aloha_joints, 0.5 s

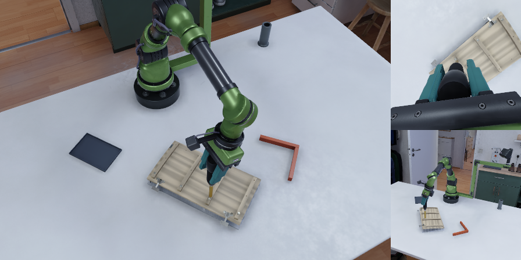R joints -1 31 3 74 -46 91 -115, 490 -40 203, 0 -29 -96, -100 -9 3, 39. Camera 854 -260 967, -53 26 -81, 45 90 0
[-0.011, 0.546, 0.054, 1.292, -0.800, 1.592, -2.000, 0.41]

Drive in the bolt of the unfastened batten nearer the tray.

[-0.003, 0.558, 0.051, 1.269, -0.804, 1.595, -2.015, 0.00]
